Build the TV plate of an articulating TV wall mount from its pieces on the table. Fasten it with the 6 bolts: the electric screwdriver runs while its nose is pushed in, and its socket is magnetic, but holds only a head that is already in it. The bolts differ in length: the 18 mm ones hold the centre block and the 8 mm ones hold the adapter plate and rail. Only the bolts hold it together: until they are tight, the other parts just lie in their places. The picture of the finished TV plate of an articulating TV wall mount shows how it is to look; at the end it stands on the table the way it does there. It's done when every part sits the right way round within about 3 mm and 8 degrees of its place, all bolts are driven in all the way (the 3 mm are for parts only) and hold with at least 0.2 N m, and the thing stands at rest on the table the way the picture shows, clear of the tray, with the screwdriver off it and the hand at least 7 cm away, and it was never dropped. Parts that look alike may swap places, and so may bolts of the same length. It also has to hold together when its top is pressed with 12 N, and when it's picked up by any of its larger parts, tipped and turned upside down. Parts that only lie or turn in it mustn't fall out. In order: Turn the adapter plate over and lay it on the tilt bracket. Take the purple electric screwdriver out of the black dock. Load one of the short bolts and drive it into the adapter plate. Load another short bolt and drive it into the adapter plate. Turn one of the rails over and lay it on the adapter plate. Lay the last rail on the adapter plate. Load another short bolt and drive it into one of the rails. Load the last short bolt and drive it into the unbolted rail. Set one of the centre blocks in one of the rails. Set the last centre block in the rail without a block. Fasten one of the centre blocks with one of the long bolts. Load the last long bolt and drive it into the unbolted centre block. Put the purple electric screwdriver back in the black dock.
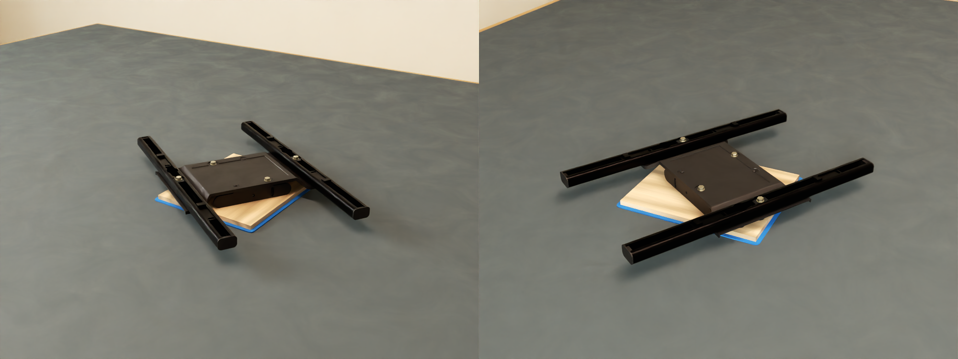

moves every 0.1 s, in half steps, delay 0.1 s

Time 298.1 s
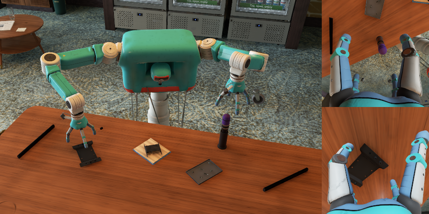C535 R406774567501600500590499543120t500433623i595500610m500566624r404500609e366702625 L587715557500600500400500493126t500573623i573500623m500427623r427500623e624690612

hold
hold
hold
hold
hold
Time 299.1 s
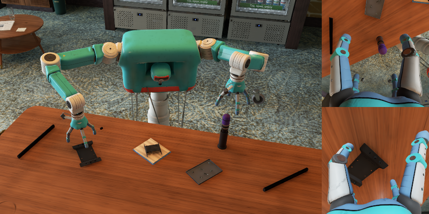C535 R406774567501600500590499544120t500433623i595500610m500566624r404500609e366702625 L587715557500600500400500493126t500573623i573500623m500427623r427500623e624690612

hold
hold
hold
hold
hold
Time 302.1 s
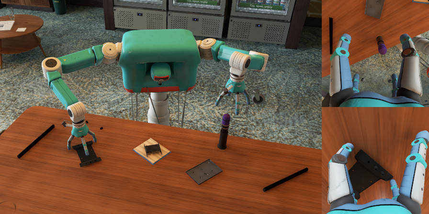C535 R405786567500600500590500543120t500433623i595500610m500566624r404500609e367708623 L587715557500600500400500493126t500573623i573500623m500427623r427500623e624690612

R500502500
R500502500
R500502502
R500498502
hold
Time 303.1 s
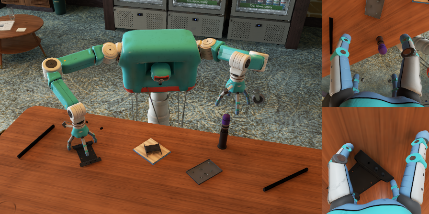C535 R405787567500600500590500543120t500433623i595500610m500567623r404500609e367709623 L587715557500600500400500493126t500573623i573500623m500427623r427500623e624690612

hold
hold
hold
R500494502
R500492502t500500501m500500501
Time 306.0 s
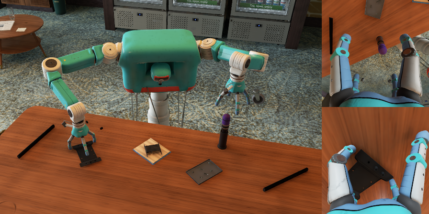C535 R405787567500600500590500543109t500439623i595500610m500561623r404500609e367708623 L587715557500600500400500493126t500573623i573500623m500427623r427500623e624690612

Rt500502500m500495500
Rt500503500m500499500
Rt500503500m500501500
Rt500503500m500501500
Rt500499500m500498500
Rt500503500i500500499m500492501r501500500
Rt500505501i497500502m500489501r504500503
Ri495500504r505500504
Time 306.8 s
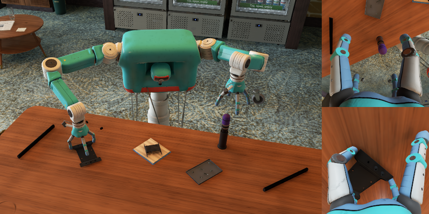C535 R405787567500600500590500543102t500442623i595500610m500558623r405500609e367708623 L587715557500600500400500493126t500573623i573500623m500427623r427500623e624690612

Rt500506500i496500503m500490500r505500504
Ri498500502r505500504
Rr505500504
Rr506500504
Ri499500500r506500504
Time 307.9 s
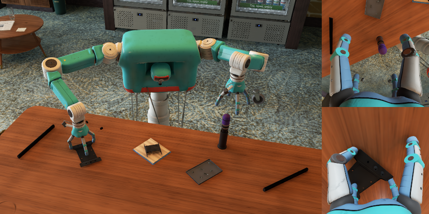C535 R405787567500600500590500543100t500443623i583500618m500556623r419500619e367708623 L587715557500600500400500493126t500573623i573500623m500427623r427500623e624690612

R505434490i498500501
R508420483i498500501
R513418473
R518420464
R525428454
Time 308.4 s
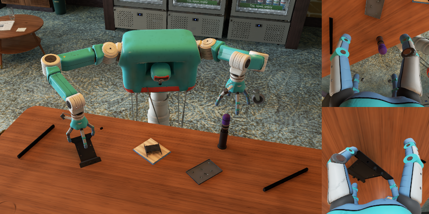C535 R407770563500600500590500543100t500442623i579500620m500556623r420500620e367702622 L587715557500600500400500493126t500573623i573500623m500427623r427500623e624690612

R527434446
R530444441
R530450439
R527452450
R517452468
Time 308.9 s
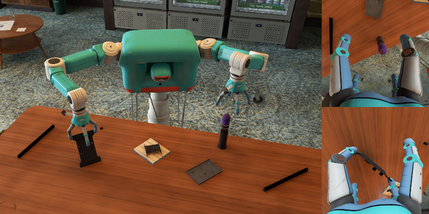C535 R415754548500600500590500543100t500442623i579500620m500556623r420500620e376701609 L587715557500600500400500493126t500573623i573500623m500427623r427500623e624690612

R500462504502500502500
R482478540508500503500e482480520
R470488561510500505500
R467494571510500505500
R467500573512500505500 L500500502
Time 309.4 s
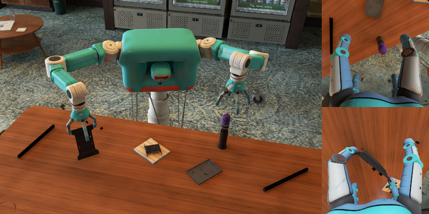C535 R413746551498600505590500543100t500442623i579500620m500556623r420500620e376697610 L587714557500600500400500493126t500573623i573500623m500427623r427500623e624689612

R467498569512500505500
R467498571512500505500t500507501
R467496571510500505500
R469496569510500505500
R472496564512500505500
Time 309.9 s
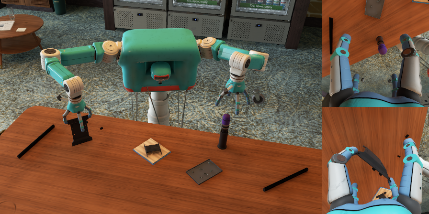C535 R404747570493599515590500543100t500443623i579500620m500556623r420500620e367693623 L587715557500600500400500493126t500573623i573500623m500427623r427500623e624689612

R480504542
R490516521504500500500
R497514508502500500500
hold
hold
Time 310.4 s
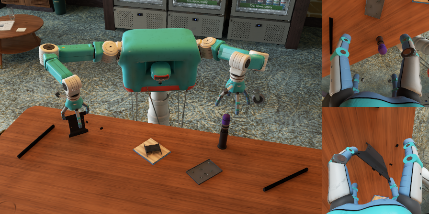C535 R399750580491597520590500544100t500443623i579500620m500556623r420500620e364691629 L587715557500600500400500493126t500573623i573500623m500427623r427500623e624689612

hold
hold
hold
hold
hold
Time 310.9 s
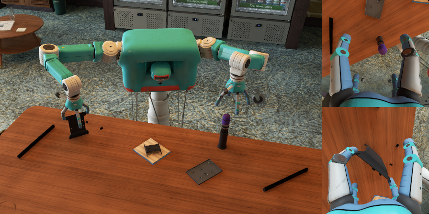C535 R399750580490597520590500543100t500443623i579500620m500556623r420500620e364691629 L587715557500600500400500493126t500573623i573500623m500427623r427500623e624689612

hold
R500498502
R500502502
R500504502
R500504502
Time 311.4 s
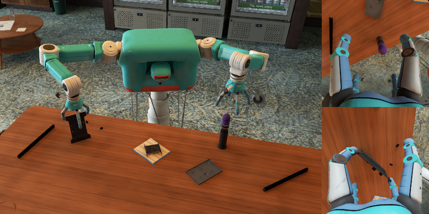C535 R399751580491597520590500543100t500443623i579500620m500556623r420500620e364692629 L587715557500600500400500493126t500573623i573500623m500427623r427500623e624689612

R500502502
R500502502
R500496502
Rt500506500
Rm500490501
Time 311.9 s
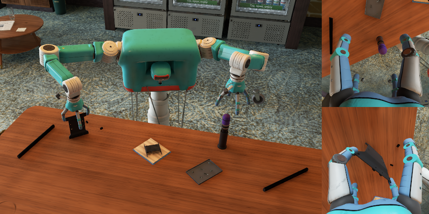C535 R400752580490597520590500543100t500443624i579500620m500556623r420500620e364692629 L587715557500600500400500493126t500573623i573500623m500427623r427500623e624689612

hold
hold
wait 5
R502496496
R510496483
R517496470
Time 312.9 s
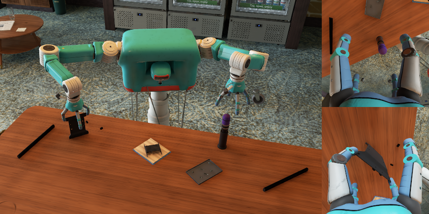C535 R400751579490597520590500543100t500443623i579500620m500556623r420500620e364692629 L587715557500600500400500493126t500573623i573500623m500427623r427500623e624689612

R522496462
R522498456
R525502450
R528506444
R530512439
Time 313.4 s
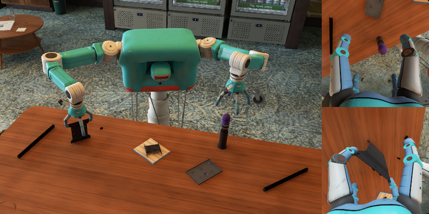C535 R406752567491597520590500543100t500443623i579500620m500556623r420500620e370697618 L587715557500600500400500493126t500573623i573500623m500427623r427500623e624689612

R533518435498500500500
R532526437496500500500
R530532441
R530542445496500500500
R527548448496500498500 L500498502
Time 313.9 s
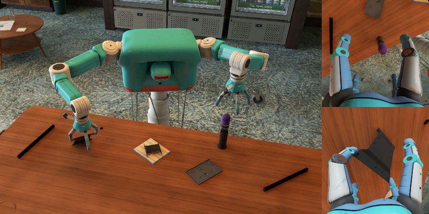C535 R414760550491598519590500543100t500443623i579500620m500556623r420500620e382705603 L587715557500600500400500493126t500573623i573500623m500427623r427500623e624689612

R525554452496500498500
R520556460496500500500
R515558469496500500500
R512554477
R510544485496500500500
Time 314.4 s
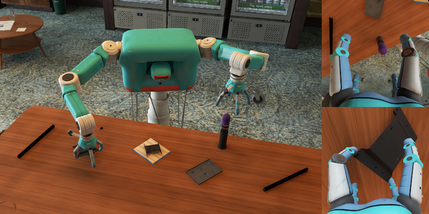C535 R420777538492598517590500543100t500443623i579500620m500556623r420500620e395714595 L587715557500600500400500493126t500573623i573500623m500427623r427500623e624689612

R505528492e513510495
R502512498
R500500500
hold
hold
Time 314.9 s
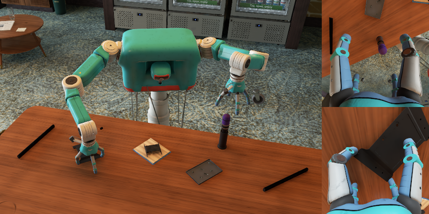C535 R421782536492598516590500543100t500443623i579500620m500556623r420500620e398717594 L587715557500600500400500493126t500573623i573500623m500427623r427500623e624689612

R500496502
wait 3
R500498502
R500500500498500498500
R500504500
R500504500496500498500
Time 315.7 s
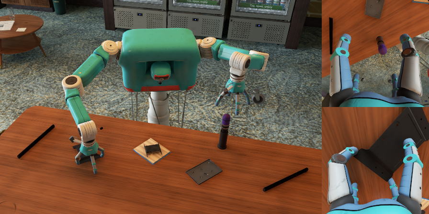C535 R421783536493599515590500543100t500443623i579500620m500556623r420500620e398717594 L587715557500600500400500493126t500573623i573500623m500427623r427500623e624689612

R502506500
R502506502496500500500
R502506502496500498500
R500504500496500498500
R500502500
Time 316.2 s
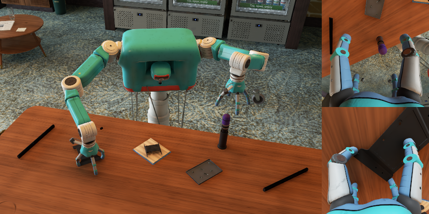C535 R421785536494599512590500543100t500443623i579500620m500556623r420500620e397718595 L587715557500600500400500493126t500573623i573500623m500427623r427500623e624689612

hold
hold
hold
hold
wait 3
Rt500505501m500492501
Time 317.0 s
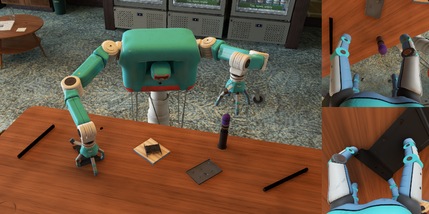C535 R421786536495599511590500543100t500443623i579500620m500556623r420500620e397719595 L587715557500600500400500493126t500573623i573500623m500427623r427500623e624689612

Rt500502500m500497500
Rt500499500m500501500
Rt500498500m500502500
Rt500497500m500503500
Rt500496501m500505500
Rt500495500i507500496m500509500r494500497
Ri511500493r491500495
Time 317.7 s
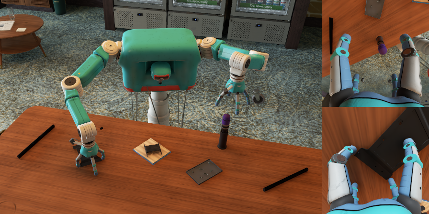C535 R421786535495599511590500543107t500439623i579500620m500559623r421500620e397719595 L587715557500600500400500493126t500573623i573500623m500427623r427500623e624689612

Rt500497500i512500492r484500488
R500498502t500498500i510500493r489500492
Rt500498500i508500494r492500494
hold
Rr499500499
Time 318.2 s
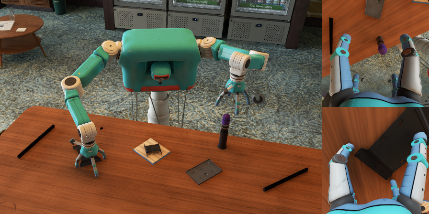C535 R421786536495599511590500543119t500434624i594500611m500567623r405500610e397719595 L587715557500600500400500493126t500573623i573500623m500427623r427500623e624689612

Ri501500499
Rr499500499
Rr498500498
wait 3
R500496502
R500486502
R500474502
R500460502
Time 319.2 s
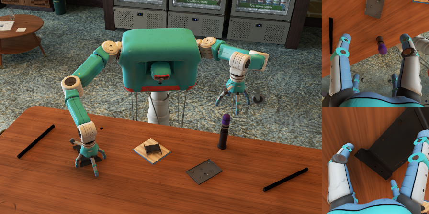C535 R421785536495599511590500543120t500433623i596500608m500567623r405500610e397718595 L587715557500600500400500493126t500573623i573500623m500427623r427500623e624689612

R500454502
R500458500
R500468502
R500482502
R500492502
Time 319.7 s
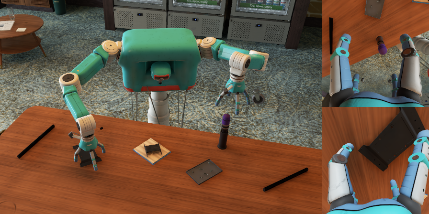C535 R422776536495599511590500543120t500433623i596500608m500567623r405500610e395714595 L587715557500600500400500493126t500573623i573500623m500427623r427500623e624689612

hold
hold
hold
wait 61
R500490502
R500472502
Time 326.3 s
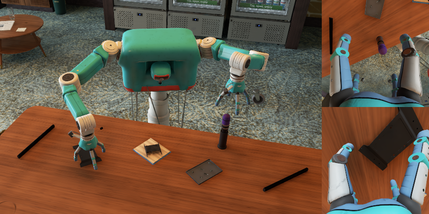C535 R422775536495599511590500543120t500433623i596500608m500567623r405500610e395714595 L587715557500600500400500493126t500573623i573500623m500427623r427500623e624689612

R500458502498506500500
R500464504498518502500
R497476508498528504500
R497488508498534504500
R495496508498536502500e489494505
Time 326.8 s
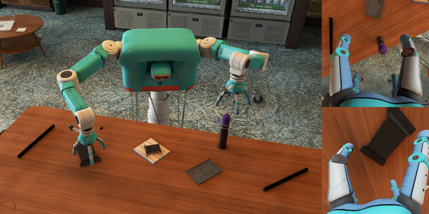C535 R421768536495599510596502529120t500433623i596500608m500567623r405500610e393710596 L587715557500600500400500493126t500573623i573500623m500427623r427500623e624689612

R495498508498536502500
R497498508496536504500t500501500m500499500
R497496510496536504500
R497498510498534502500
R497498508498534502500
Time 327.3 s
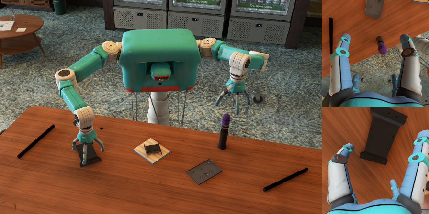C535 R420768538495599509600505495118t500434624i596500608m500566623r405500610e390710597 L587715557500600500400500493126t500573623i573500623m500427623r427500623e624690612

R497498508498536502500
R495496508498536502500
R495496510498536502500
R497498510496536504500
R497498508496534504500
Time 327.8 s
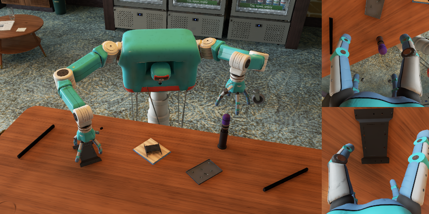C535 R419768540496600508592507461118t500434624i596500608m500566623r405500610e388710599 L587715557500600500400500493126t500573623i573500623m500427623r427500623e624690612

R497498508498534502500
R497498508498536502500
R497498508498536502500
R497498508498536502500t500501500m500497501r499500499
R497498508498536502500t500506501i498500502m500490502r500500499
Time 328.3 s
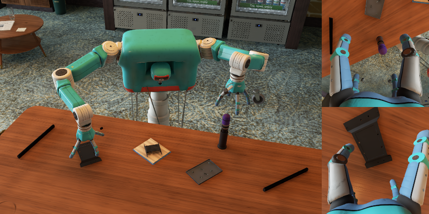C535 R419768542496600507574507433118t500434624i596500608m500566623r405500610e386711601 L587715557500600500400500493126t500573623i573500623m500427623r427500623e624690612

R497496508498536502500t500512502i495500504m500481503r502500502e491494507
R497496508496536502500t500499499i500500499m500502499r497500498
R495498508496534502500i502500498r497500497
R495500510498534500500
R497498508498536500500i502500499r497500497
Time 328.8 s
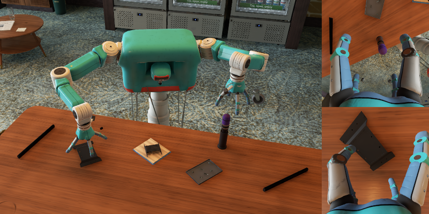C535 R418768543497600506550506413109t500438624i594500610m500560625r406500611e383710603 L587715557500600500400500493126t500573623i573500623m500427623r427500623e624690612

R497496508498536502500
R497498508498536502500r497500497
R495498508498536500500r497500497
R495498508498534500500
R497498508498534502500
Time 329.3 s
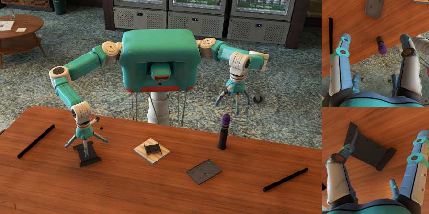C535 R417769545498600504514505401116t500435623i597500608m500564623r407500612e381711605 L587715557500600500400500493126t500573623i573500623m500427623r427500623e624690612

R497498508498536502500t500501500m500499500
R497498508498536500500
R497498510498536500500
R497496510498536500500
R495496508498536502500
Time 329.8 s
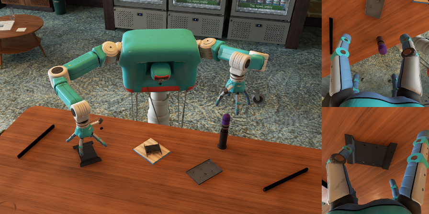C535 R416769547498600503480503402114t500436623i596500608m500564623r407500612e379711607 L587715557500600500400500493126t500573623i573500623m500427623r427500623e624690612

R497498508498534502500e495494506
R497498508498534500500
R497498510498536500500
R497500510500536500500t500501500r498500498
R497498508498536500500
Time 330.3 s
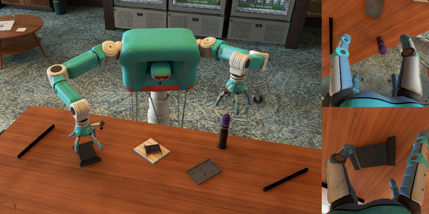C535 R416769548499600502448501415114t500436623i596500608m500564623r407500612e378710609 L587715557500600500400500493126t500573623i573500623m500427623r427500623e624689612

R497496508498536500500r498500498
R497496508498536500500r498500498
R495498510498536500500m500499500r495500496
R495498510498536500500
R497498508498534500500
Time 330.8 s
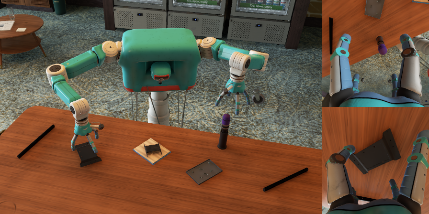C535 R415769550499600501422500437113t500437623i596500608m500563623r408500612e376711611 L587715557500600500400500493126t500573623i573500623m500427623r427500623e624689612

R497506508498534498500
R497516508500528498500
R500526504500516500500
R500528502
R500516502
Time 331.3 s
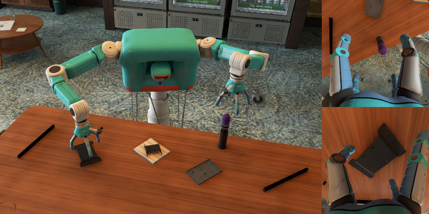C535 R414774551500600501410500457112t500437623i596500608m500563623r404500609e375712612 L587715557500600500400500493126t500573623i573500623m500427623r427500623e624689612

hold
hold
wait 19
R500498500t500504500m500496500
R500506500t500505500m500495500
R498518500m500495500e502502498
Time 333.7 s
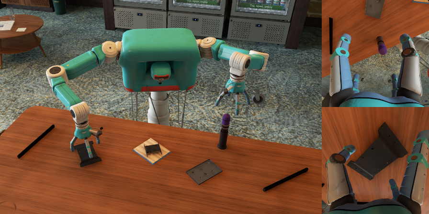C535 R414776551500600500410500457111t500438623i596500608m500562623r404500609e375714612 L587715557500600500400500493126t500573623i573500623m500427623r427500623e624689612

R498528502t500503500m500495500
R500530500
R500528502t500502500
R500520502t500500501
R500510502t500503501i499500501m500492501r501500501
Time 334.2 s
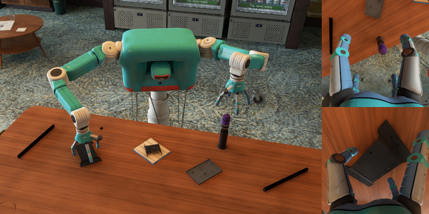C535 R414783551500600500410500457099t500443623i596500608m500555623r404500609e376716612 L587715557500600500400500493126t500573623i573500623m500427623r427500623e624689612

Rt500506501i496500504m500488500r504500503
Rt500507500i494500505r506500505
Rt500500499i501500499m500505499r498500498
Rm500509500
hold
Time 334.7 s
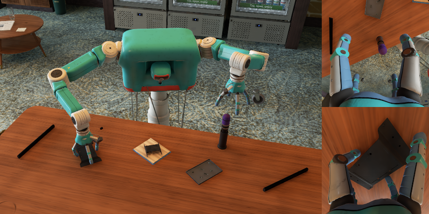C535 R414785551500600500410500457083t500449624i592500612m500545623r408500612e376717612 L587715557500600500400500493126t500573623i573500623m500427623r427500623e624689612

hold
hold
R500498502
R500500502
R500502502
R500502502
